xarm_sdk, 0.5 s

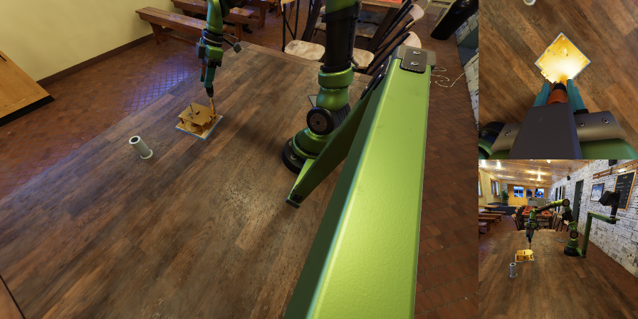R 440 25 194, 16 30 -94, 87 -50 -1, 34. Camera 18 441 534, 30 -46 -83, -84 -55 0
arm.set_servo_cartesian([440.0, 25.0, 194.2, -179.5, -20.0, 59.9])
arm.set_gripper_position(303)

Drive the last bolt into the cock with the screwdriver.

arm.set_servo_cartesian([440.0, 25.0, 196.2, -179.7, -20.1, 60.0])
arm.set_gripper_position(0)
